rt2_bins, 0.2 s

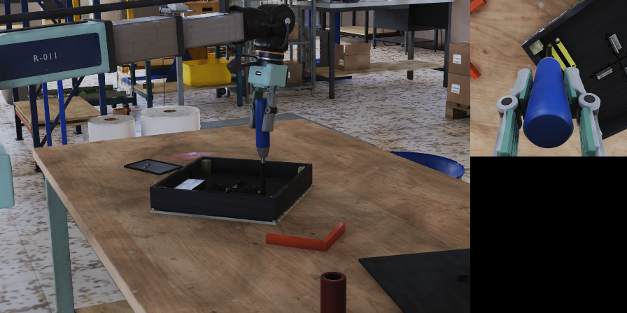R 725 158 223, -17 -4 -99, -25 97 0, 31. Base. Camera 16 -1396 583, 37 90 -25, 92 -39 -2

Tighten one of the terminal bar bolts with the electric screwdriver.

0 132 129 128 128 128 128 198 128 128 128
